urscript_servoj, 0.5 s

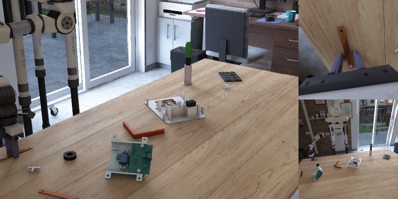R joints 101 91 -113 83 95 -67 -104, 506 -502 12, 0 0 -100, 100 -8 0, 32. Torso joints 657. Base. Camera 1749 -1290 779, -57 73 -37, 79 61 0
servoj([1.7597, 1.5966, -1.9781, 1.4480, 1.6498, -1.1723, -1.8193])
rq_move(180)
set_torso([0.657])
set_base([0.000, 0.000, 0.0000])

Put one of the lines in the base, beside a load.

servoj([1.7601, 1.5946, -1.9781, 1.4470, 1.6484, -1.1712, -1.8259])
rq_move(254)
